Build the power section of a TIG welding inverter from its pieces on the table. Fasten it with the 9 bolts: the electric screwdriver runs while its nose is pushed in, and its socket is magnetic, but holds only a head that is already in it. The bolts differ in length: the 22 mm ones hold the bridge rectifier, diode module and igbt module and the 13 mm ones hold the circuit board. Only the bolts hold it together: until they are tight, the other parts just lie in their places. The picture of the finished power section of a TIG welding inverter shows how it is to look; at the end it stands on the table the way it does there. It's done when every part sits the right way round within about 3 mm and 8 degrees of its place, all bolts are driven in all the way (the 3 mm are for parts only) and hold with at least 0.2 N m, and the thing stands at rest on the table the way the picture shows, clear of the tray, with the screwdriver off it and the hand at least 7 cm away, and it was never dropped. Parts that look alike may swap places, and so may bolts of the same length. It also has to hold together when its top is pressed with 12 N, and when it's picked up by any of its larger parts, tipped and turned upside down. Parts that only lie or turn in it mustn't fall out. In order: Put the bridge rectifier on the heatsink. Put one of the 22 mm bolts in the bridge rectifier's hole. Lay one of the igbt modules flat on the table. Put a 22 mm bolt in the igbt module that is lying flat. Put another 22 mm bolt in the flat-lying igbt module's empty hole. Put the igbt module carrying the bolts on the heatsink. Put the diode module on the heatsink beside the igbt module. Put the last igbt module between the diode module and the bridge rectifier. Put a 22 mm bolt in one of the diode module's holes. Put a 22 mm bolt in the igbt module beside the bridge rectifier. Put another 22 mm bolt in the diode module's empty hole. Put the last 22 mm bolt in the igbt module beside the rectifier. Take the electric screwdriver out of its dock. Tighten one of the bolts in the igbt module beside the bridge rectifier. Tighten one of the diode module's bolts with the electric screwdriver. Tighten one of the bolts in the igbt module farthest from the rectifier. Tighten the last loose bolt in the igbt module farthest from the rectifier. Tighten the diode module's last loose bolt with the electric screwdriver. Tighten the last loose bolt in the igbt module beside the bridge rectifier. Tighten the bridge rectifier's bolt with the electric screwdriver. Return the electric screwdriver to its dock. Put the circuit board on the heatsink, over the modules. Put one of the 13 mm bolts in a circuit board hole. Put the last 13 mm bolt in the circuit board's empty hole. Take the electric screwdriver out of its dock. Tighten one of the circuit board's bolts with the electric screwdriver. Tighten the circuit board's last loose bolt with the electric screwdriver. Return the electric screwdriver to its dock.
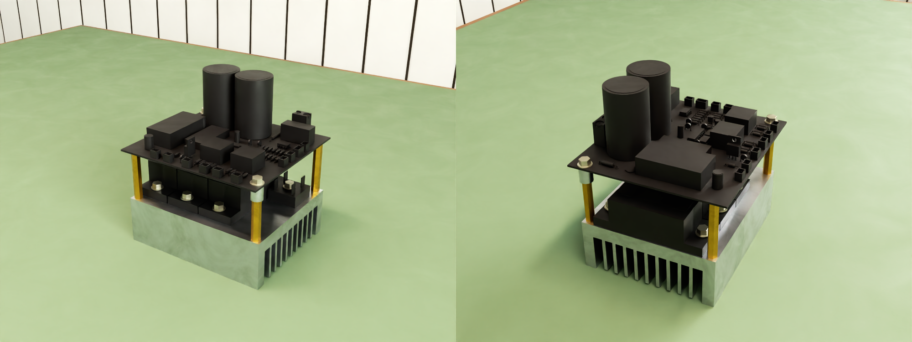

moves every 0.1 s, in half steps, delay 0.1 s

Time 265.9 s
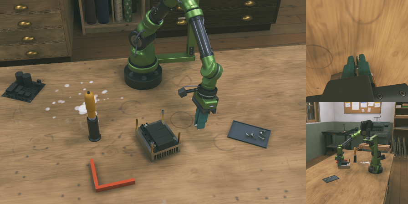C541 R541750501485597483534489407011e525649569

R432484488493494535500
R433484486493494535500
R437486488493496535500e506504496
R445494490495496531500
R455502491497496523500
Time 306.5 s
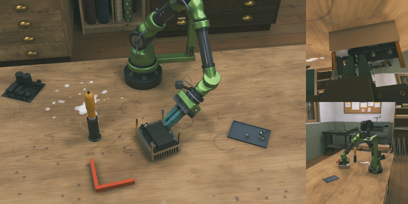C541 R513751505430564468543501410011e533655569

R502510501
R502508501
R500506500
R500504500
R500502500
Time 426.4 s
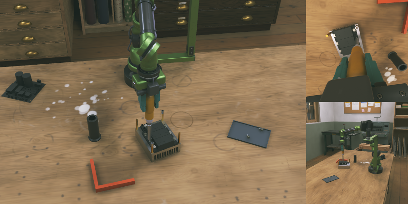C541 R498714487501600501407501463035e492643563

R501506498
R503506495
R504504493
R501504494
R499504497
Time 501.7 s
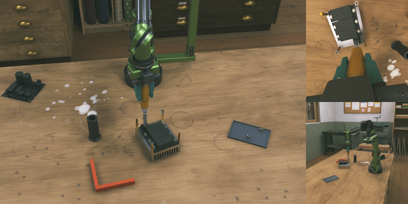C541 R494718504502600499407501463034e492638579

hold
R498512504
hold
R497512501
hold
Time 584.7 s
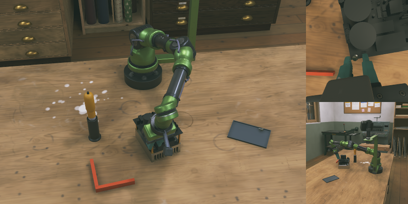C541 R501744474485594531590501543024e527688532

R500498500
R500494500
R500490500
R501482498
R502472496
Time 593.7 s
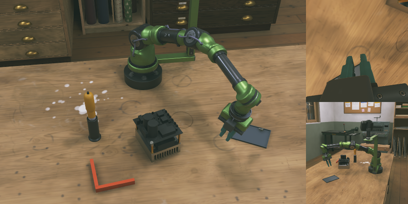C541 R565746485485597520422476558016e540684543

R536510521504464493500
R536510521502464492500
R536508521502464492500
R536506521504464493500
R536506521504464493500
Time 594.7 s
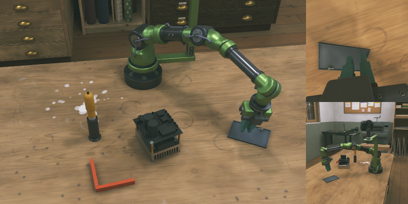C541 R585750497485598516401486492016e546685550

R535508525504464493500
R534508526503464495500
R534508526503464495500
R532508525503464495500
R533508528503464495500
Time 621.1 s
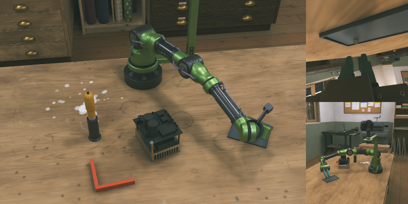C541 R605756508548556567419500559019e535706532

R501504498489492508500
R501510498493494505500
R500514500496498503500
R500514500
hold
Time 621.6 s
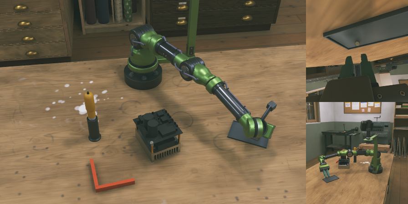C541 R605758507542563565416499555019e537709533

hold
R501500498
hold
hold
hold
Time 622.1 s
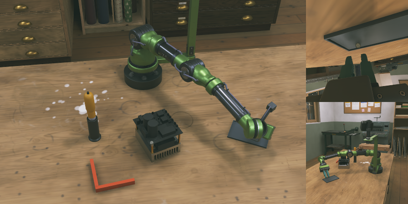C541 R605759507542563565416500555019e537710533

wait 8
R497504501499498502500
R496508503499496502500
R495514506500494500500
R495516506500494500500
R495518504
R498518504500498500500
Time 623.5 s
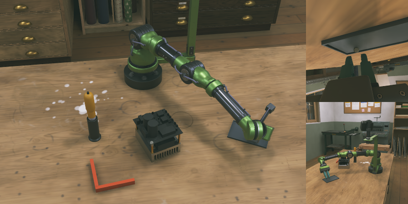C541 R604761508539564566414499552019e537713533

R501512503
R500508500
R500504500
hold
hold
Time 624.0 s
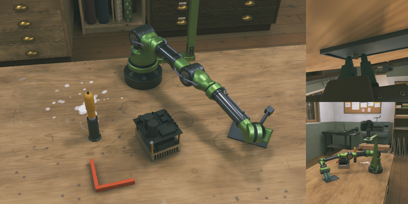C541 R604764508539564567414499551019e537715533

R500500500500500500482
hold
hold
hold
hold
hold
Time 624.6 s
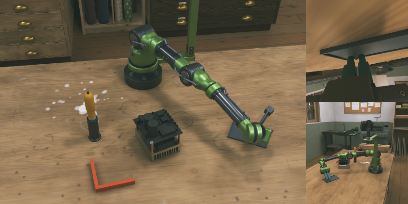C541 R604764509539564567414499551011e537715533

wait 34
R500498500
R500492500
R497484496498500499500
R491474486493500496500
R480466474487498495500
R467464463480496494500
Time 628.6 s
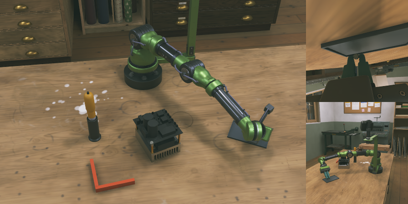C541 R603761507540565565414501551011e537710533

R454464454472496493500
R444462451469496491500
R435464451466494492500
R428468456465492493500
R423470465466490496500
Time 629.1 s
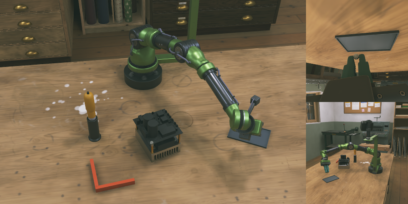C541 R590751495543576549413520545011e530688534

R421468475467490499500
R420468481467490499500
R421470487466488501500
R422472494466486501500
R420474502467486503500
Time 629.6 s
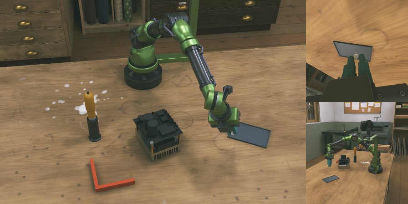C541 R569743488542587526410535527011e519666542

R419476510468486506500
R418478516470484507500
R418480523470482507500
R419484530469482509500
R421488536469484511500
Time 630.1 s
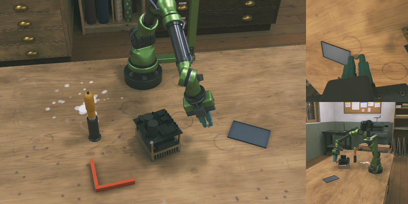C541 R547736491537593503407537502011e508649557

R425490540471482512500
R428494544472482515500
R432498546472482515500
R434500549474482516500
R437504553474482516500
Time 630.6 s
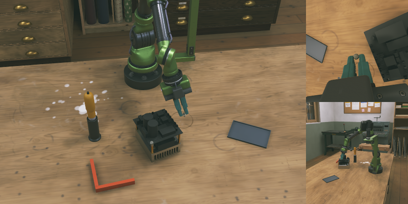C541 R524734504526594480406521475011e495638582

R441508553476482517500
R447514551478484516500
R455520544483486516500
R470526532487490511500
R484526519493494505500
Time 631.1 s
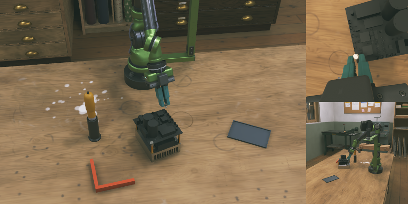C541 R511737516518592464409502459011e489636597

R494520508
R497514501
hold
hold
hold
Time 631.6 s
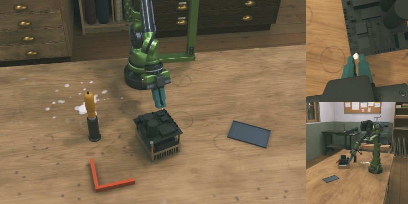C541 R509742518517591462410499457011e489636596

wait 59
R500500500499500502500
R503502499
R504504497
R503506499
R500508500
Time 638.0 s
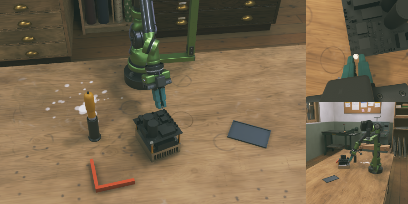C541 R509742518516591462410498457011e489636596

R500508500
R502506501
hold
hold
hold
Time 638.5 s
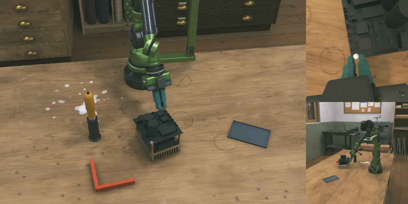C541 R509744518516591462410498457011e490636594

hold
hold
R500500500500500500515
R500500500500500500513
hold
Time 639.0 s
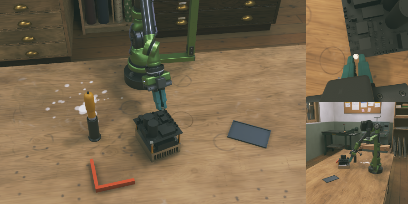C541 R509744518516591462410498457011e490636594

hold
hold
hold
hold
R500496500
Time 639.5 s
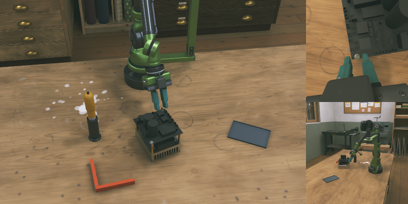C541 R509744518516591462410498457024e490636594

R500488500
R499480502
R497474505
R496466507
R495464509
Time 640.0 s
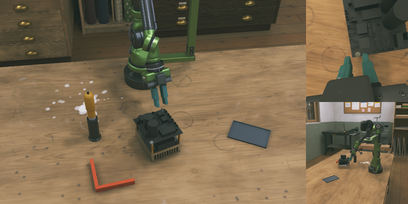C541 R509739519516591462410498457024e488636599

R496472507
R498482504
R499492502
hold
hold
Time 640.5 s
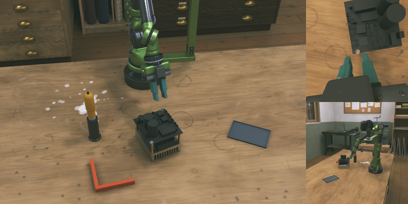C541 R508733520516591462410498457024e486637606

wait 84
R500498500
R495490497502502501500
R488480494504502500531
R472464488511502501500
R456448484517504502500
R442442482520506501500
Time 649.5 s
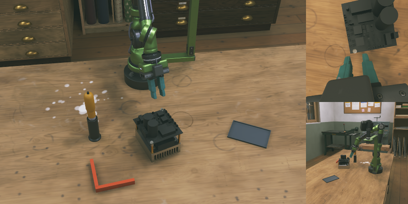C541 R505729519516592465409499458024e486637606

R431442481522506500500
R422448480525506499500
R413458482525506499500
R407466484524506501500
R406472486521506502500
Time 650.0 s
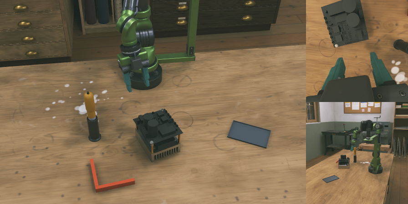C541 R486714514514598485407508464055e488636597

R405474487517504502500
R405472487514504503500
R407472484510502507500
R413478482506498510500
R424490481503494513500
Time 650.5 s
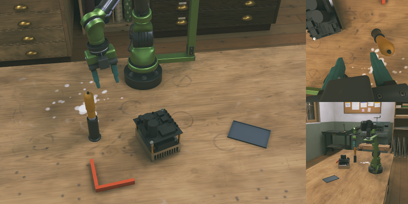C541 R460706510511599499406510469055e489638579

R438502481500492513500e500512460
R459510483498494513500
R480512487499494511500
R492510494
hold
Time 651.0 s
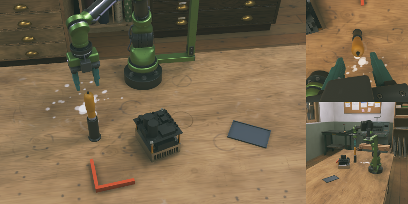C541 R446706505501600500407501463055e488641570

hold
hold
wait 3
R500508500
R502518501
R502534501
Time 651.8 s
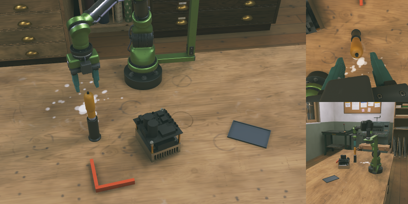C541 R446708505500600500407500463055e488641569

R501548498
R501556498
R500560500
R500556500
R502546501
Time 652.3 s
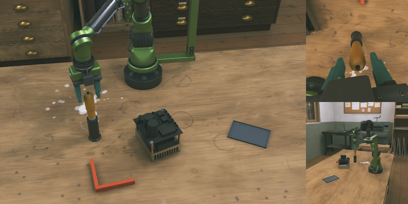C541 R446721505500600501407500463055e488642566

R502532501
R500518500
R500508500
hold
hold
